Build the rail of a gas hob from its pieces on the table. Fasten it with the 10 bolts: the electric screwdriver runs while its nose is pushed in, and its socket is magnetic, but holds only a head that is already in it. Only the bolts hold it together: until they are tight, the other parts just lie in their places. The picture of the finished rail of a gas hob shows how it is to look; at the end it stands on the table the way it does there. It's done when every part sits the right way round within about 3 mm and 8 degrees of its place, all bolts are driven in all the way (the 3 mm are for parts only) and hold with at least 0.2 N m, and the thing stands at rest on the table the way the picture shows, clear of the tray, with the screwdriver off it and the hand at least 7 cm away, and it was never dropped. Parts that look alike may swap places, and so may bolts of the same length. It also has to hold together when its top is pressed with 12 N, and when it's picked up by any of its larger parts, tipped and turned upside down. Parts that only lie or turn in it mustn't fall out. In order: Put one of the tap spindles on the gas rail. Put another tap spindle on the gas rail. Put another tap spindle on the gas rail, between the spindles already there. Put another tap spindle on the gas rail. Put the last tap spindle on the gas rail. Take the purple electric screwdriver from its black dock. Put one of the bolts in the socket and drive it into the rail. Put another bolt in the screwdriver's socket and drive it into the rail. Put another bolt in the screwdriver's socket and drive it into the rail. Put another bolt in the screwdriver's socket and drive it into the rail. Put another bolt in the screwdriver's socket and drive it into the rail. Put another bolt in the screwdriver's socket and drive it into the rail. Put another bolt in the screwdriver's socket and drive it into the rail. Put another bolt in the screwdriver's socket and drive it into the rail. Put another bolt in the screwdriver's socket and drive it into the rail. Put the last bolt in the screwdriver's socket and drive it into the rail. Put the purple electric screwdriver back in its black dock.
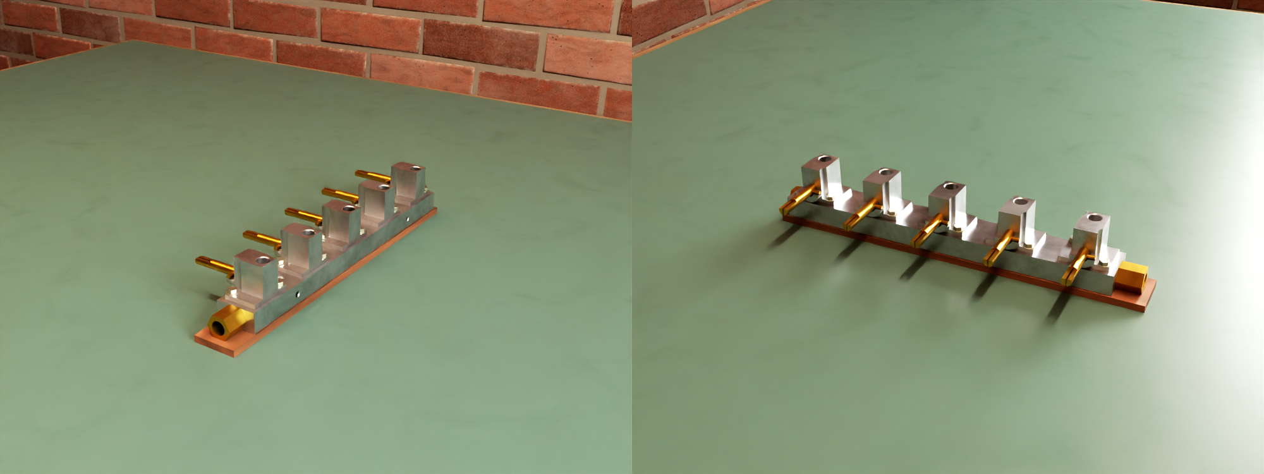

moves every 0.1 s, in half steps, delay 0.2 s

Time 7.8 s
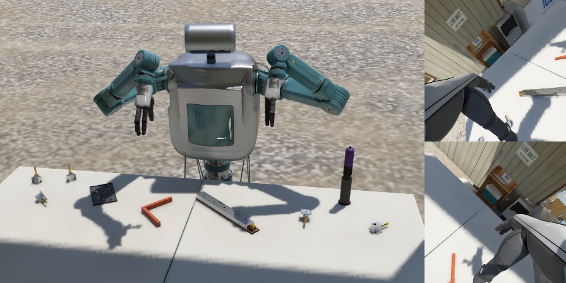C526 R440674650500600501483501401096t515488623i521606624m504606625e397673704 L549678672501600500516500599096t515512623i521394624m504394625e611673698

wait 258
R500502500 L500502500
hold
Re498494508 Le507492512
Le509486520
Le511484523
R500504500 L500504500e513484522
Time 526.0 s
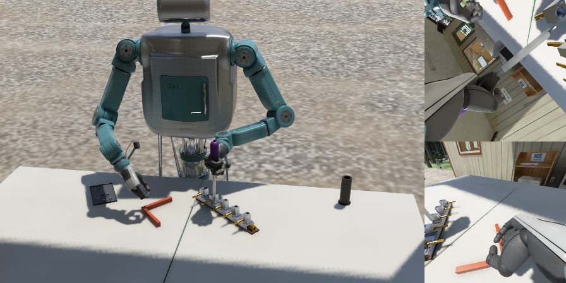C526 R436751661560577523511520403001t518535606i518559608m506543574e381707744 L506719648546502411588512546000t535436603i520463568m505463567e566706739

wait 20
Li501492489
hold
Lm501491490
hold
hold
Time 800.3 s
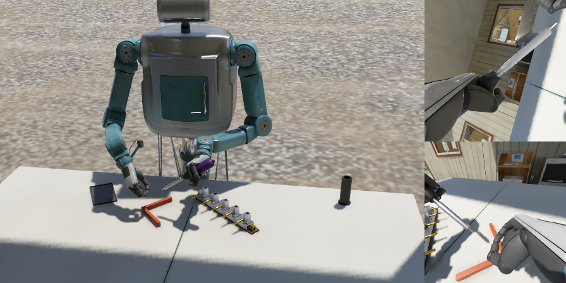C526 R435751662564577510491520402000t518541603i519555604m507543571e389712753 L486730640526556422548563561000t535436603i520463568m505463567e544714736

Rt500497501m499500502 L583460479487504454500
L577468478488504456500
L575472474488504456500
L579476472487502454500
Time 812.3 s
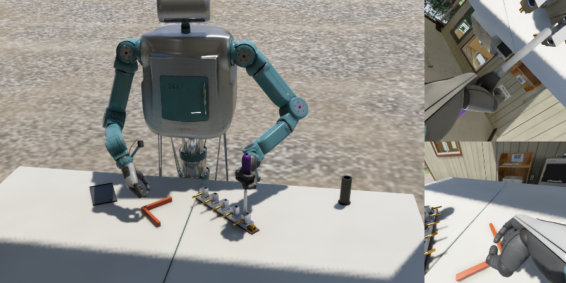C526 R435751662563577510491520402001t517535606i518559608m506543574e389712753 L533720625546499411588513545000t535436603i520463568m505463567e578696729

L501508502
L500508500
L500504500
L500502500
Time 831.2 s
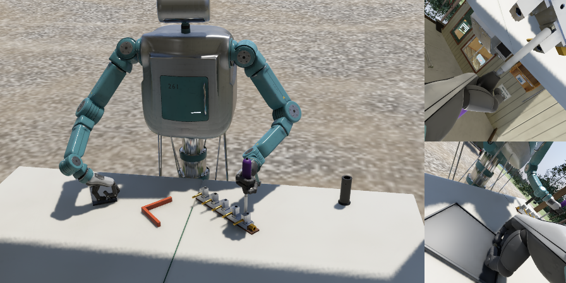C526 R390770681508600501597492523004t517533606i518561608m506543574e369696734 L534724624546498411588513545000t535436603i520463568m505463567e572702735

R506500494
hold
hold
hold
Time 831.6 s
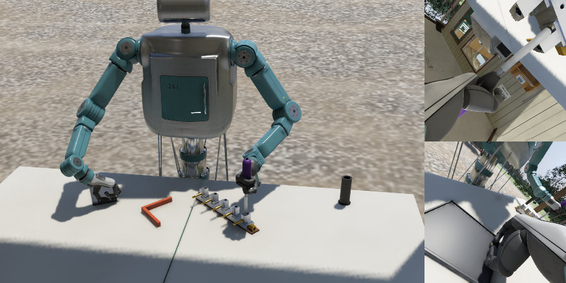C526 R392770679508600501597492523004t517533606i518561608m506543574e370695732 L534724624546498411588513545000t535436603i520463568m505463567e572702735

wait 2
R500502500t500502500i500499500
R500508500i500498499m500500499
R500512500t500504499i500496499m500500497
R500510500t501505498i501495498
Rm501500497
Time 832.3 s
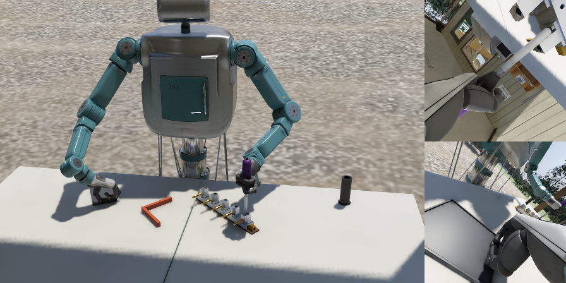C526 R392770679508600501597492523002t517534605i518559607m506543574e371695731 L534724624546498411588513545000t535436603i520463568m505463567e572702735

Ri501497499m501500497
R499504503t500500501i500500501m500500497
Rt500496502i499503502m500500497
Rt500497502i499502502m500501499
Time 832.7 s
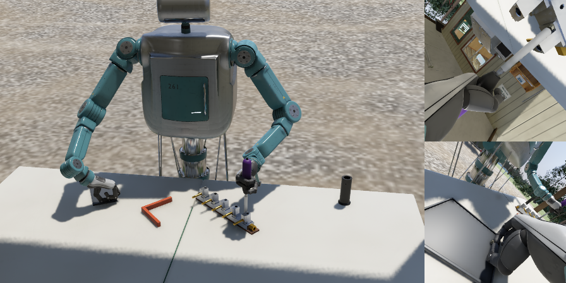C526 R392771679508600501597492523000t518539604i519555605m507543570e371695731 L534724624546498411588513545000t535436603i520463568m505463567e572702735

Rt500500501i500499500m500501501
Rt500502500m500501500
Rt500503500i500497499m500500498
Rt500503500m500500497
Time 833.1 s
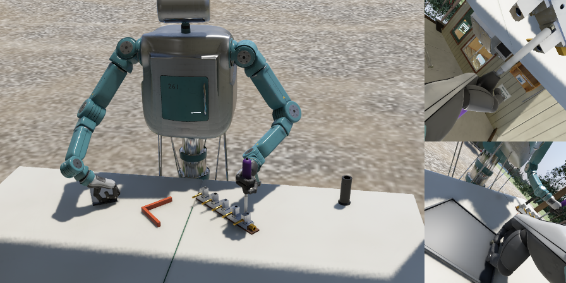C526 R392771679508600501597492523000t518538604i519555606m507544568e371696731 L534724625546498411588513545000t535436603i520463568m505463567e572702735

R501502502t500503500i500497499m500500497
Rm500500497
Rt501503499i501496499m500501498
Rm500501498
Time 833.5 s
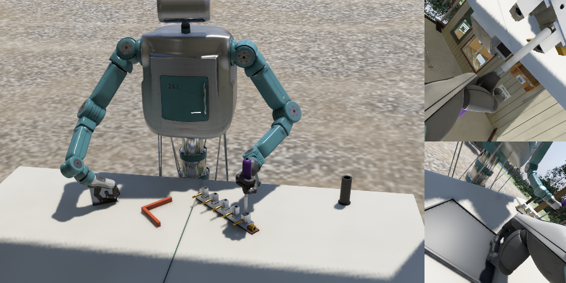C526 R392771679508600501597492524000t518540604i519554606m507544565e371696731 L534724625546498411588513545000t535436603i520463568m505463567e572702735

hold
R498504501
Rt500502500i500498499m500500501
Rm500499502e515514503 Lm500490489
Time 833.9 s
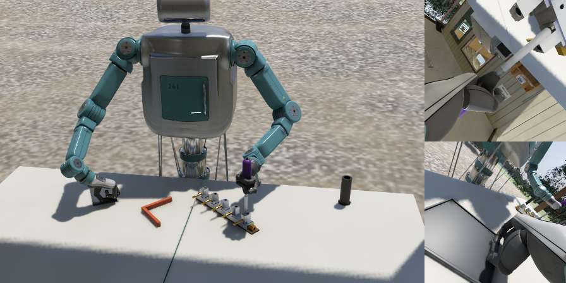C526 R392771679508600501597492523000t518540605i520553607m507545563e371696731 L534724624546498411588513545000t535436603i520463568m505463567e572702735

Rm500499503
hold
Rm500500502
hold
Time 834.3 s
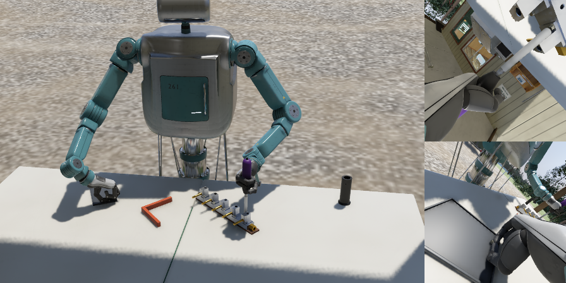C526 R392771679508600501597492523000t518540605i519554607m507544565e373697731 L534724625546498411588513545000t535436603i520463568m505463567e572702735

hold
hold
hold
hold
hold
hold
Lm501490490
hold
hold
Lm500490490
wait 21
L500498500
R498502501 L499488498
R498496501 L497478499
R498484501 L490466503503500505500
R501472502501502502500t500503499 L481458507504500511500
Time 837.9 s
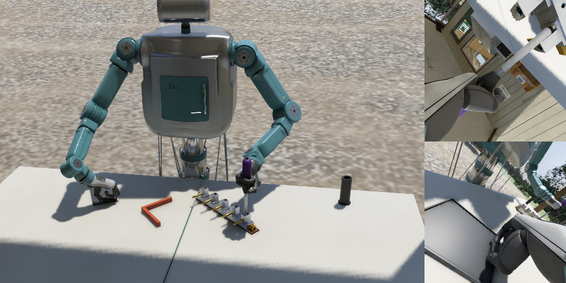C526 R392771679508600501597492524000t518540605i519554607m507544566e373697731 L534723624546498411588513545000t535436603i520463568m506463567e572702735

R508466498504510502500i500497499 L456464516509500523500
R516470495506518503500t501504498i501496498m500500499 L433480523511498535500
R526478489512530505500t501505498i501495498m500500498 L414498527514498543500
R535484484515542505500m500500497 L407510527516498546500
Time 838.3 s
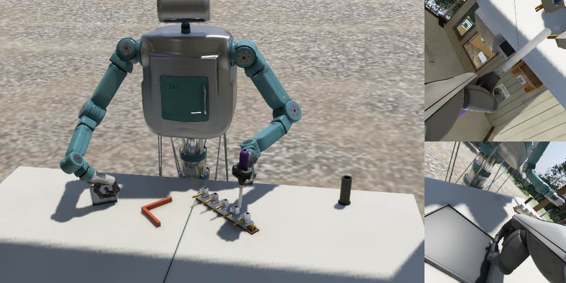C526 R392766679506600502598493520000t518540605i519554607m507544567e371697734 L529716626546505411587519546000t535436603i520463568m506463567e572702736

R544488484519550505500m500501498 L410520528515496545500e432534510
R545488483522556506500m500501498 L416522526512496544500
R543490482521556504500 L419526524512496544500
R540492481517554502500 L421530523513496541500
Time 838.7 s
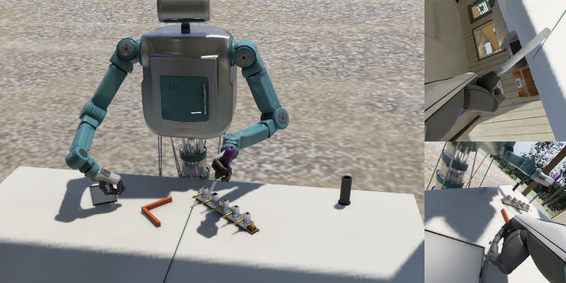C526 R399762676504599512600497491000t518540606i519553608m507544564e371699737 L510719632542529414576541551000t535436603i520463568m506463567e559710739

R538494482518556499500 L421536523513496541500e432516514
R537492483520556498500 L424540524513496541500e452508498
R538492482519556496500 L431544524511496538500e471504482
R541492483518556494500 L440544521509496532500e479502475
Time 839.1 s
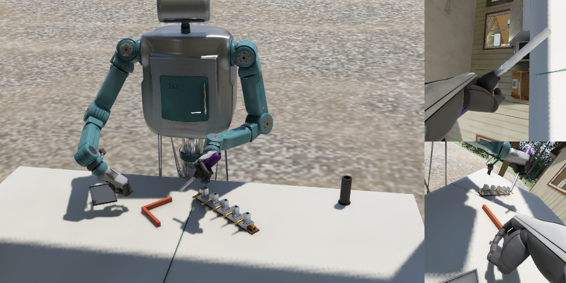C526 R409760672510597524587503451000t518540606i519553608m507545563e375702739 L492726637533548419558557557000t535436603i520463568m506463567e543715742

R541492483516556491500 L460530512506496522500e487500478
R541494483515556489500 L478514506504498511500
R541494483515556486500 L488508503503500505500m500490491
R543492482515556486500 L490506503503500505500
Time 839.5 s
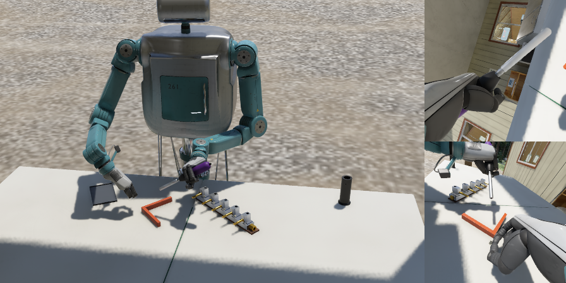C526 R418758669526592529561508421000t518540606i519553608m507545563e379706743 L480735641523559423542566563000t535436603i520463568m506463567e538715738

R542494485514556485500 L492504502
R540494488511554484500 L494502501502500503500
R536492490510550482500 Lm500490490
R535490489509544483500
